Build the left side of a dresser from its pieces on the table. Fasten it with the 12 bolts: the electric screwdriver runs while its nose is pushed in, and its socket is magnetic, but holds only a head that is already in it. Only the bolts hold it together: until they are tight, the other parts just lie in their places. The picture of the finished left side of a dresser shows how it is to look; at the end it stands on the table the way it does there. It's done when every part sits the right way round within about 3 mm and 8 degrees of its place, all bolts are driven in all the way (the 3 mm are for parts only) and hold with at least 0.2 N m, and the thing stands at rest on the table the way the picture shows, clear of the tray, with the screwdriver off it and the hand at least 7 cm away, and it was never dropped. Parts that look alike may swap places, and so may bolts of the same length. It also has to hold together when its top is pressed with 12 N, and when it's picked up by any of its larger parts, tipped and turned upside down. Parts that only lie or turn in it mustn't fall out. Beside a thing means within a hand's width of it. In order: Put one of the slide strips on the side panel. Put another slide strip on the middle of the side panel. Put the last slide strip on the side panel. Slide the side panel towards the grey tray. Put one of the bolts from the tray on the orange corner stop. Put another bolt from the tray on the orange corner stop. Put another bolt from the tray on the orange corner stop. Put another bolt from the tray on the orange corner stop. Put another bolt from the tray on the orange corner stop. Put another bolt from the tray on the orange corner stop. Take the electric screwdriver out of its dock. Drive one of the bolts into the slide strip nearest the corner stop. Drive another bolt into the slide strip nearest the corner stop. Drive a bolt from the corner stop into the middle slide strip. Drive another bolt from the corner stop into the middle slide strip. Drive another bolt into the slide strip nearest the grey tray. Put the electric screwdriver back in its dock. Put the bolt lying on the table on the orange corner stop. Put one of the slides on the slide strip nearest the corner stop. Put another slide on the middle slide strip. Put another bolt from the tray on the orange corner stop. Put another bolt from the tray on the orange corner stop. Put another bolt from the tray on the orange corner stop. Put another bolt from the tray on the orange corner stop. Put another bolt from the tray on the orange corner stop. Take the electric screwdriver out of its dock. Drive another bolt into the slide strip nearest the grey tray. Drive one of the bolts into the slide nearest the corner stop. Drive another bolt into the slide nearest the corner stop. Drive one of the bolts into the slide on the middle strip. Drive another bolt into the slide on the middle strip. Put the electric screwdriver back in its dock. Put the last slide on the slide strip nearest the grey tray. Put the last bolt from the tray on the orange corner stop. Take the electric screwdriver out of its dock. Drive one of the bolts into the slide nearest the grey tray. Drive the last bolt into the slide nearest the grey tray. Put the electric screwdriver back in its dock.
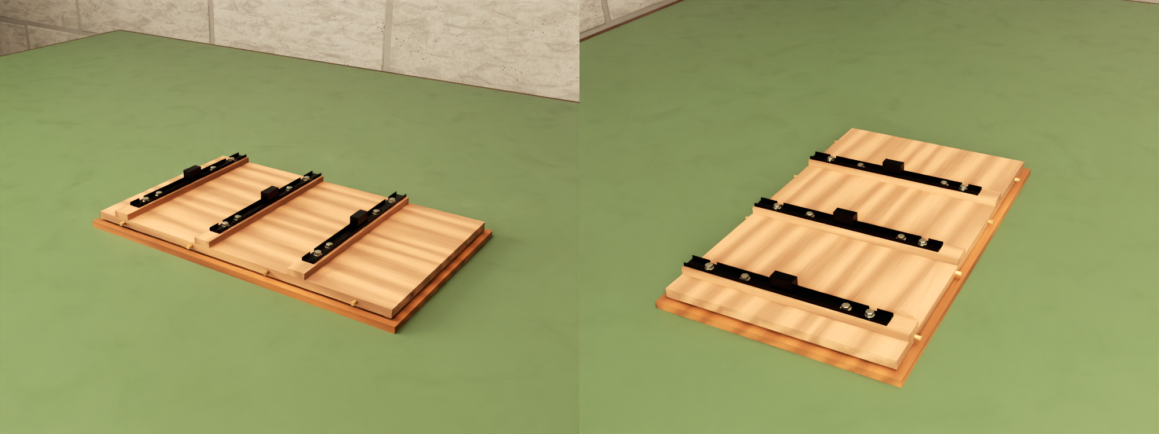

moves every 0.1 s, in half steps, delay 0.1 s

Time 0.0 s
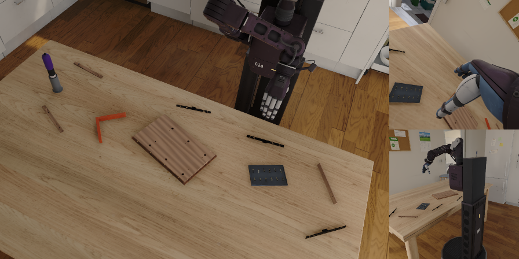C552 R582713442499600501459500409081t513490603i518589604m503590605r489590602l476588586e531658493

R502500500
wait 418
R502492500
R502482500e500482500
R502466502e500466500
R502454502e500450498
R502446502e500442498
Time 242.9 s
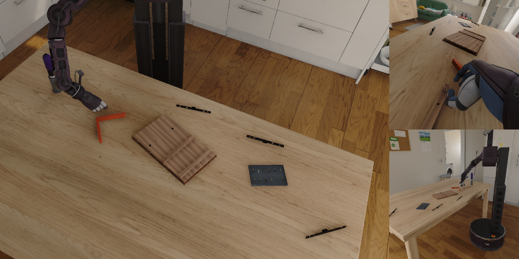C552 R413797511525590537583500444010t515523590i515556591m506536562r492534555l482532550e380709548

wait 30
R502492500t500501500i500499500
R502474500t500503499i500497499m500500499r500500499l500500499
R502458500496498502500t500506498i500494498m500500497r500500498l500500498
R502456504481496507500t500500501i500500501m500500499r500500499l500500499
R503466508463494513500t500498501m500500501r500500501l500500501
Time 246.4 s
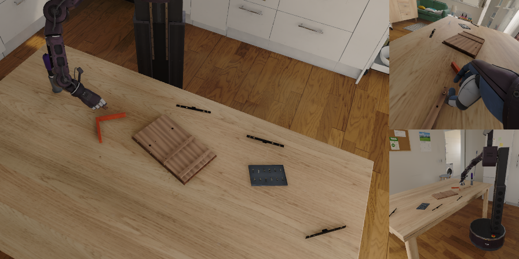C552 R413792511524590535583500445005t515527589i515552590m506536560r492534554l482533549e378706548

R505478512448494520500
R505488512442496526500i500501500
R505494512442500528500
R505498510442502530500
R505500510442504530500
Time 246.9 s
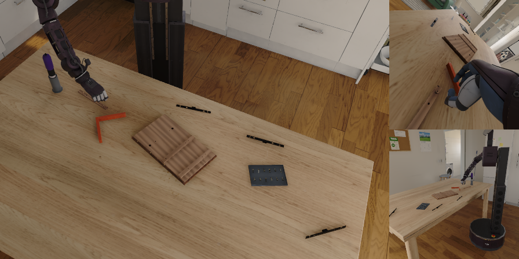C552 R413789512504600494586493449009t515524590i515555592m506536562r492534555l482532550e367697558

R505500508443506534500
R505500508445508536500
R508500507447508538500
R507502509449508540500
R508504507453510541500
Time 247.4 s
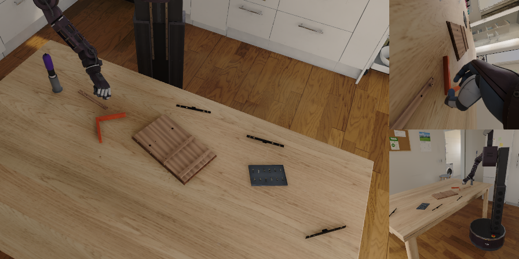C552 R413789513475584452585495448009t515524590i515555592m506536562r492534555l482532550e365699562

R506506504457510537500
R506512504466510531500
R506528502476506522500
R506542500
R504546500496502504500
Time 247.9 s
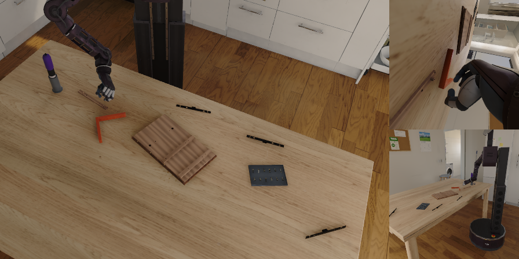C552 R414792513453558433582501443009t515524590i515555592m506536562r492534555l482532550e372711562

R502536500
R502520500500500502500
hold
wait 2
R500498500
hold
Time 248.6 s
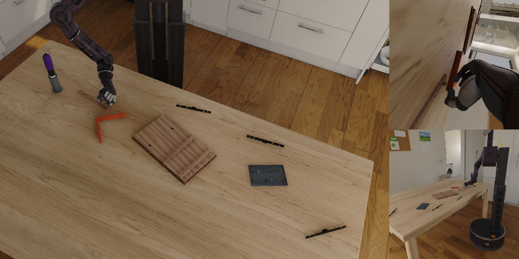C552 R414798513452557433582501443009t515524590i515555592m506536562r492534555l482532550e376716561

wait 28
R502506500
R502518502498500498500
R500524502
R500520502
R502512500
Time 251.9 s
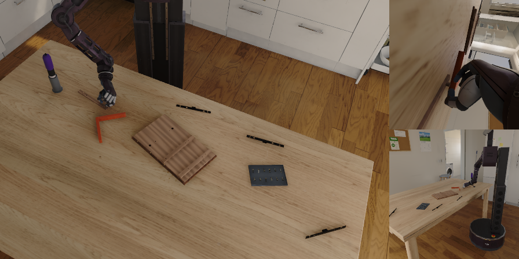C552 R414801513453557433582500443009t515524590i515555592m506536562r492534555l482532550e378718562

hold
hold
hold
R500500500
hold
hold
R502500500
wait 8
R500502500
hold
hold
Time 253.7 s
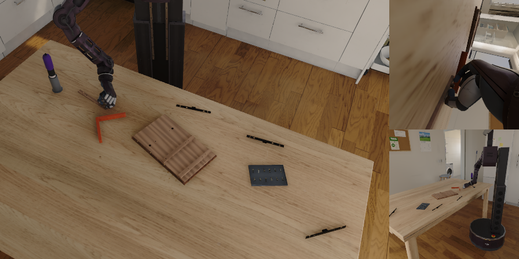C552 R414803513453557433582500443009t515524590i515555592m506536562r492534555l482532550e379719562

R502502500
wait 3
Rt501500501
hold
hold
R500500500
Ri499500500
hold
R502500500
Rt502499501
Ri500501500
Ri500501500
Ri500499500
R500500500i500499500
hold
hold
R502500500
hold
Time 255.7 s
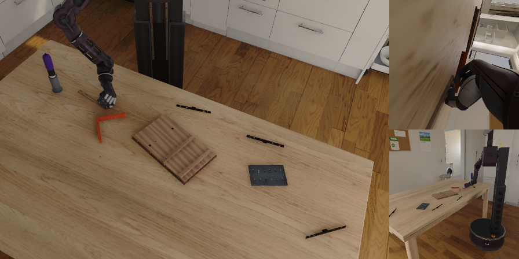C552 R414803513453557433582500443009t515524591i515555592m506536562r492534555l482532550e379719562

Rt501498500
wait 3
R500498500
hold
hold
R502498500t501500501
hold
hold
Rt500501500
Rt499501500
hold
hold
R502498500
Rt500500499
hold
hold
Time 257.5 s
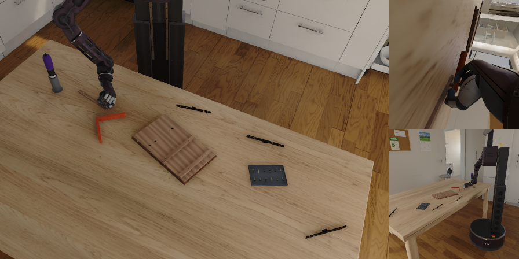C552 R413802513453557433582500443009t515524590i515555592m506536562r492534555l482532550e378719562

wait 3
Rt500503500i501496500
Rt500505500i501495500
hold
Ri500495500
Ri500495500
Rt500501500i500495500
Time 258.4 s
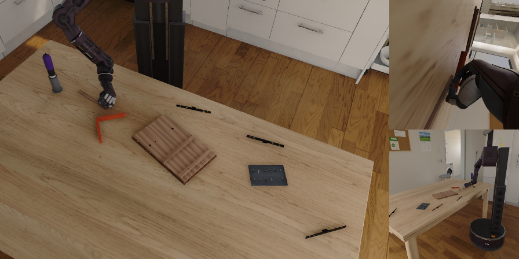C552 R413802513453557433582500443002t515528590i515550592m506536562r492534555l482532550e378719562

Rt500502500i501495499
Rt500503500i501496499
Rt500501499i500498498
Rt501504497i501496497m500500498r500501498l500501498
Ri501495497m500500497r500500497l501500498
Rt500506497i501494497
Rm500500497r500500498l501500498
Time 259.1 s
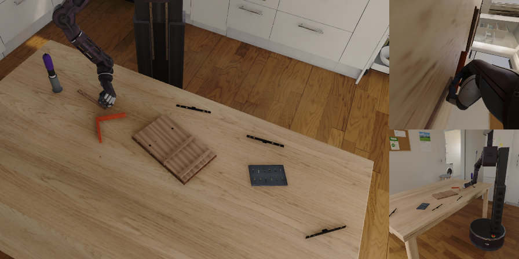C552 R413802513453557433582500443000t515529590i516546592m506536560r492534554l482533548e378719562

Rt500506498m500500497r500500498l500500498
Rr500500498l500500498
Rm500500497r500500498l500500498
Rr500500498
Rm500500497r500500498l500500498
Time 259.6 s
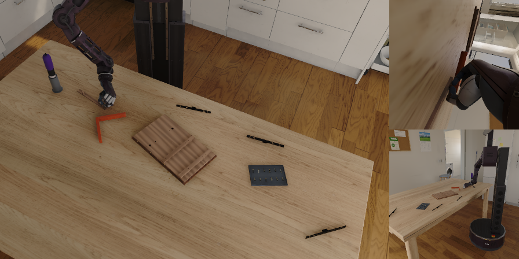C552 R413802513453557433582500443000t515529591i516546592m506536556r492534550l483533545e378719562

Rr500501498l500501498
R502498500502500500500m500501498
R500498500506500496500
R500496498513500491500r499501499
R498494496521500486500l500501500
R498492494527500482500m500501500
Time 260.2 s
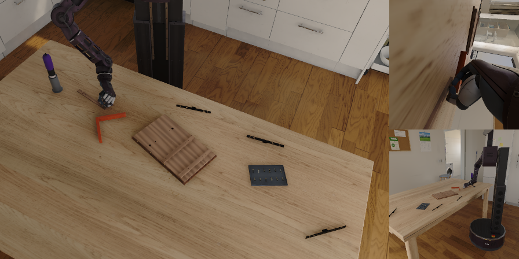C552 R413802513455562436582500443000t515529591i516546592m506537553r492535548l482534543e377717562

R498492494532500478500r500501499
R498494494534500476500l500501499
R496494494536500475500e483460487
R497494492536500475500
R496496494536500475500
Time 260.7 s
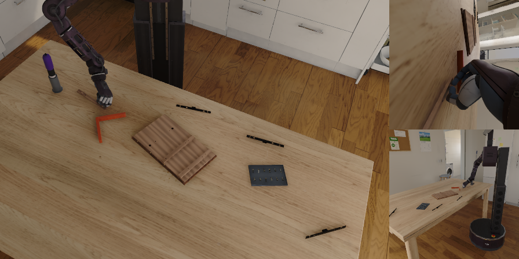C552 R413801512469584456582500443000t515529591i516545592m506538553r492536547l482536542e372709560

R496498494536500477500
R496498494536500477500
R496500494536500477500
R496500494536500475500i501495497
R496500494536500475500
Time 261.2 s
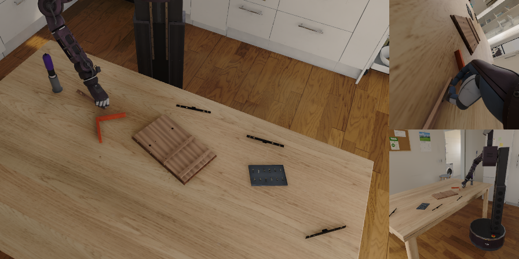C552 R412801512486597480582501443000t515529591i516545592m506538553r492536547l482536542e371703557

R496500494536500475500
R497502492536500477500
R497504492536500477500
R496504494534500476500t501505497
R498504496532500478500
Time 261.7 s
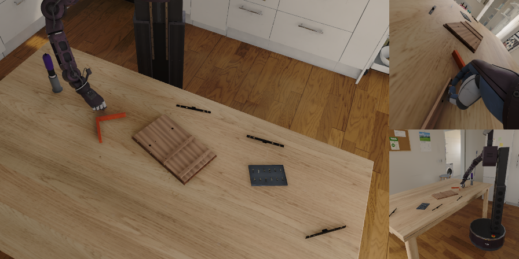C552 R411801510508599513582501443000t515529590i516545592m506538553r492536547l482536542e374706554

R498504496528500480500
R498504496523500484500
R500504498521500488500
R500504500517500491500
R502504500513500493500
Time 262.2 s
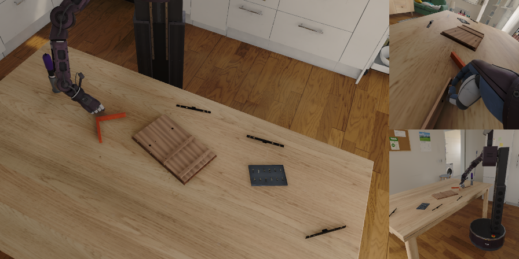C552 R411802510522592532582500443000t515529590i516545591m506538553r492536547l482536542e382712549

R502502500506500494500
hold
R502502502i501496498
hold
hold
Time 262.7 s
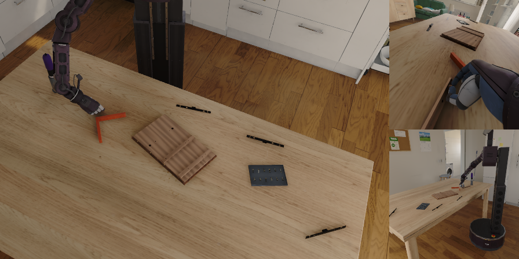C552 R411802510526589537582500442000t515529590i516545591m506538553r492536547l482536542e387715547

hold
Rt500504499i500497499
Rt500501500i500499500
Rt500499500i500501500
Rt500496500i500504500
Rt500494500i499507500
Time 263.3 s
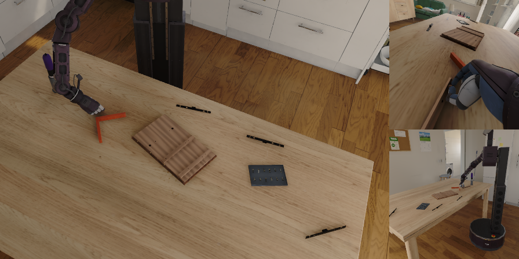C552 R411802510526589537582500442000t515529590i516545591m506538553r492536547l482536542e387715547

Rt500491500i499511500m500499504r500500501l500499501
Rt500497500i499507500m500500505r500498505l500498505
Rm500500505r500498507
Rm500500505r500498506l500499505
Rr500500504l500499504
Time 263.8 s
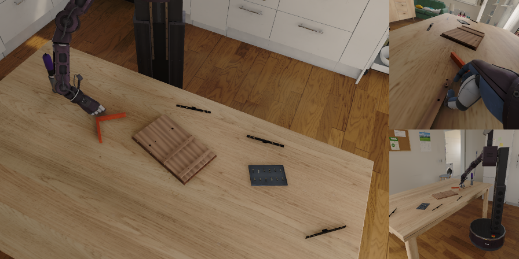C552 R411802510526589537582500442012t515522590i515555591m506538557r492534551l482534546e387715547

R502496502m500499504
R502484502
R502472502r500500501
R502468502
R502472502
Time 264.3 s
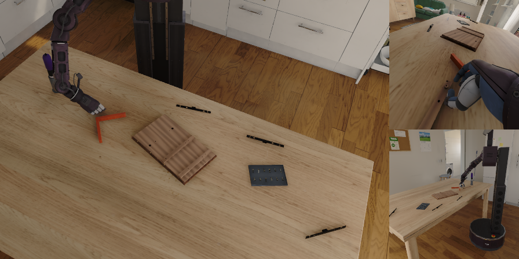C552 R411800510526589537582500442011t515523590i515555591m506537562r492534555l482533550e384712547

hold
R502492500
hold
hold
hold
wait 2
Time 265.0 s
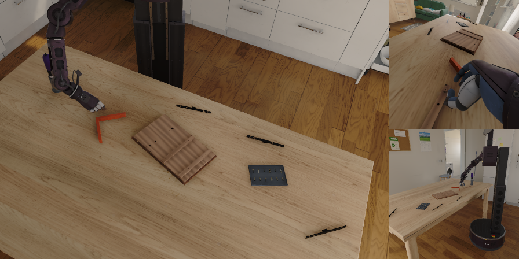C552 R411796510526589537582500442011t515523590i515555591m506537562r492534555l482533550e381709548

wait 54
R500496502
R502480500t500503499i500497499m500500499r500500499
R502462500498500502500t500505498i501495498m500500497r500500497l501500498
R502458502483496507500t500506498i501494498
R501466508467494514500t500499501i500502501m500500501r500500501l500500501
R503480512452494522500r500500502l500500501
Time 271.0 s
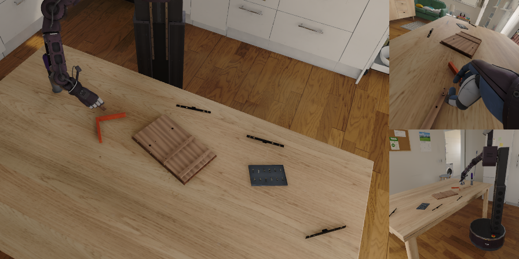C552 R411790510523592531583499444004t515527588i516551590m506537560r492534553l483533548e376704549

R505488510444496526500
R505496510442498528500r500500501
R505498508442500530500
R505498508443504534500
R505498508443506534500
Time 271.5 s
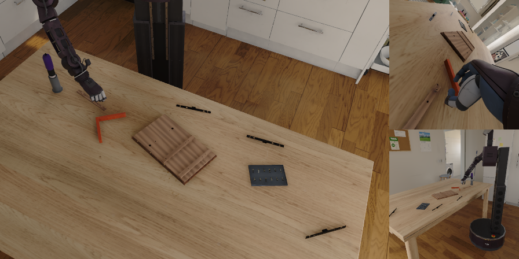C552 R411789511500599487585493447009t515524590i515555592m506537562r492534555l482533550e366697560

R505498508445508536500
R507500509447508538500
R508502507451510540500e517534491
R508504505453510541500
R506506502457510539500
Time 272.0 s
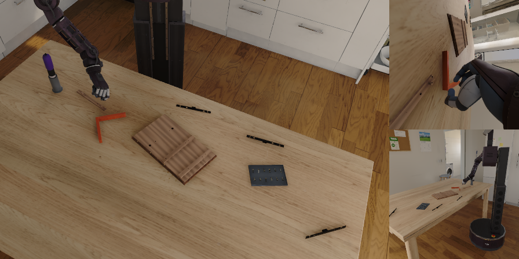C552 R411789511472582451583496445009t515524590i515555592m506537562r492534555l482533550e366700562

R506508502463510535500
R504524502474508526500
R504540502485504515500
R502546502494502506500
R502538502
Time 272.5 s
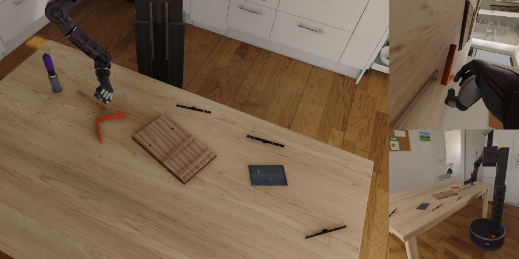C552 R411794511450557434580501440009t515524590i515555592m506537562r492534555l482533550e373712561

R502522500
hold
hold
hold
hold
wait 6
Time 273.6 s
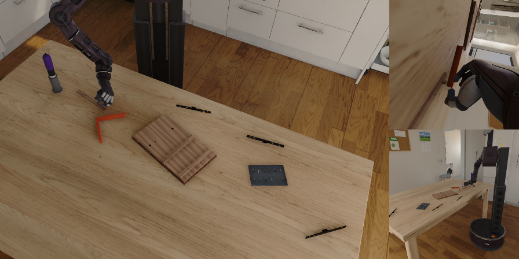C552 R411798512450557435580501440009t515524590i515555592m506537562r492534555l482533550e376716561

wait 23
R502506500
R502516500
R502524500e517512493
R500522500
R502514500
hold
